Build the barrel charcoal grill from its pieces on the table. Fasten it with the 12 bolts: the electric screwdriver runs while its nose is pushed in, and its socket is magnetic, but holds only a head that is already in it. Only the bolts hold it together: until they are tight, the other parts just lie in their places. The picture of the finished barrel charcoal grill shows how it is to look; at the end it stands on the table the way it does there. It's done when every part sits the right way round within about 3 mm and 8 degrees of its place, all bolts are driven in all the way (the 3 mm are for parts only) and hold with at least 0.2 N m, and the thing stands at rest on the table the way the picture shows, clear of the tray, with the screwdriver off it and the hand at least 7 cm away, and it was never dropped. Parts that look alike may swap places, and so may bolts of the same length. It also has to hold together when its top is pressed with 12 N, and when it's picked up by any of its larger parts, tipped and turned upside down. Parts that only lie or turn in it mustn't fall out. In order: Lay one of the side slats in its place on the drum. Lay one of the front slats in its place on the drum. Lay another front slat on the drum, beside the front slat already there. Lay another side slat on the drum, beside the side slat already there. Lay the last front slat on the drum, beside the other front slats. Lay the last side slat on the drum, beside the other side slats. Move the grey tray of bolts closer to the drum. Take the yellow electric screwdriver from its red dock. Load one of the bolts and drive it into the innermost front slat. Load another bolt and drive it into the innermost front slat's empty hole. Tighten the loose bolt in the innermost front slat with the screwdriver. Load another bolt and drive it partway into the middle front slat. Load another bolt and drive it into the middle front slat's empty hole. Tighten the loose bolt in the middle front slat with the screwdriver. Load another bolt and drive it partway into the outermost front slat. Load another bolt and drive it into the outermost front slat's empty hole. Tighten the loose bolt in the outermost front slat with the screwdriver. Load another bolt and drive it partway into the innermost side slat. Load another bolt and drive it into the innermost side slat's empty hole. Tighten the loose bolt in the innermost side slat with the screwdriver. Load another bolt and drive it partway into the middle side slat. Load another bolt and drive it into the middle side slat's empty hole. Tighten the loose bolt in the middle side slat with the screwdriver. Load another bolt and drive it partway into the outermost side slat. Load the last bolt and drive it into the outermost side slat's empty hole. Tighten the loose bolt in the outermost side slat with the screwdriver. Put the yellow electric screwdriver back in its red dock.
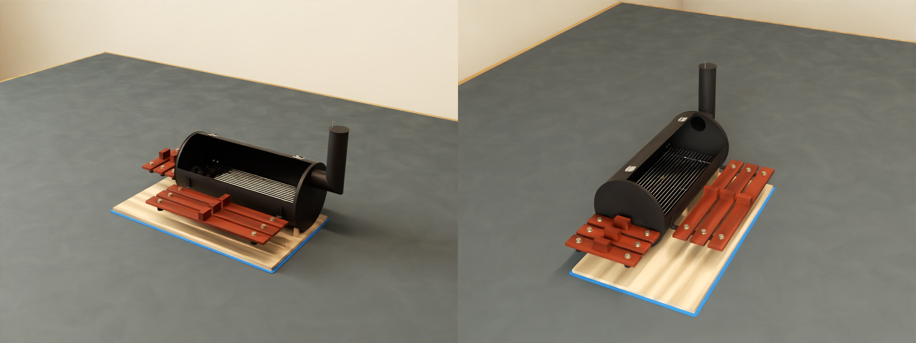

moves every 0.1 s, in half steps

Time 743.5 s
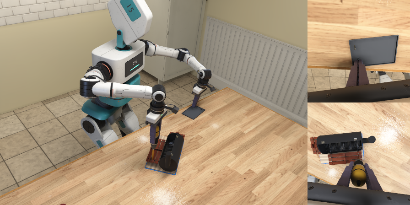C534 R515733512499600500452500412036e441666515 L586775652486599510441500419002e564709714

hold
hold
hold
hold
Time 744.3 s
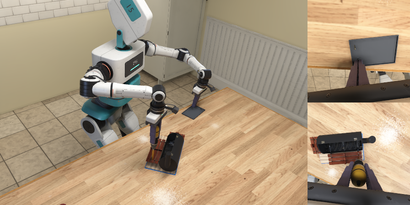C534 R515734512499600500453500412036e441666515 L586775652486599510441500419002e564709714

hold
R500506500
R500500500
R500496500
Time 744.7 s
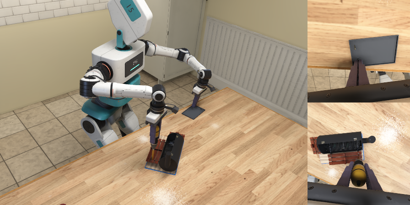C534 R515733512499600500452500412036e441666515 L586775652486599510441500419002e564709714

R500498500
hold
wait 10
R500494500
R500478500
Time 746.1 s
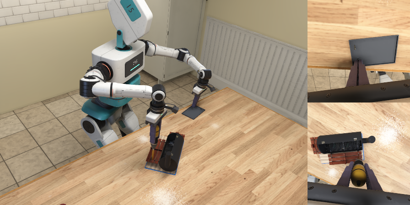C534 R515733512500600500452500412036e440666515 L586775652486598510441500419002e564709714

R501456508e501478508
R505434526
R509430545
R518442568
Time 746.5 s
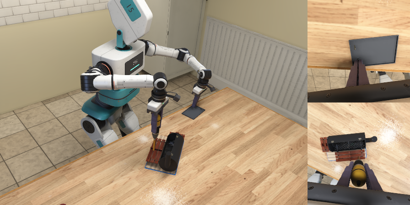C534 R516721517500600500452500413036e442660517 L586775652486599510441500419002e564709714

R524462586
R526486596e533472520
R524508596
R522530584
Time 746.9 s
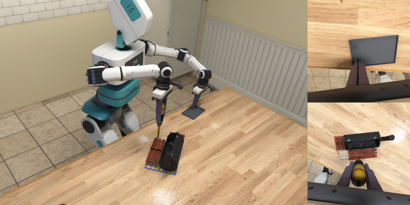C534 R521718537499600499452499413036e449654521 L586775652486599510441500419002e564709714

R520544566
R514546547
R507542527
R504534514
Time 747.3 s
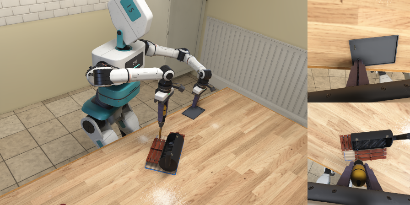C534 R524727548499600499452499412036e455656522 L586775652486599510441500419002e564709714

R501526506e504502502
hold
hold
hold
R500498500
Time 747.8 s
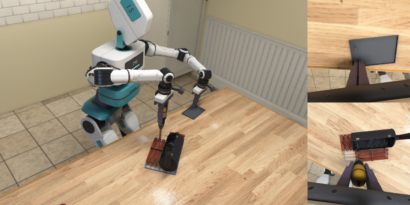C534 R524731549499600500452500412036e455656523 L586775652486599510441500419002e564709714

hold
R500502500
R500506500
R500508500
R500506500
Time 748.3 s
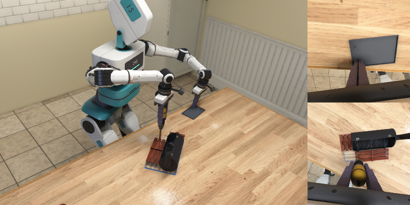C534 R524732549499600500452500412036e455656522 L586775652486599510441500419002e564709714

R500508502
R500510500
hold
hold
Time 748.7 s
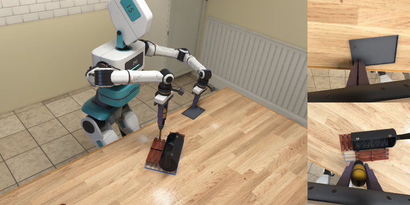C534 R524733549499600500452499412036e456656522 L586775652486599510441500419002e564709714

hold
hold
hold
R500506500
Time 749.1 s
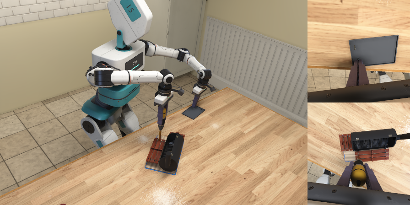C534 R524733549499600500452499412036e456657522 L586775652486599510441500419002e564709714

hold
R500504498
R500502498
R500500498
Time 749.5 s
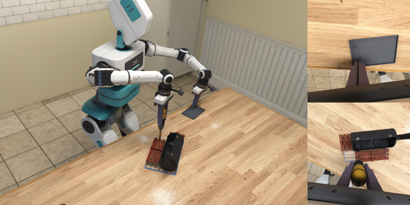C534 R524733549499600500452500412036e455657522 L586775652486599510441500419002e564709714

R500500500
hold
hold
hold
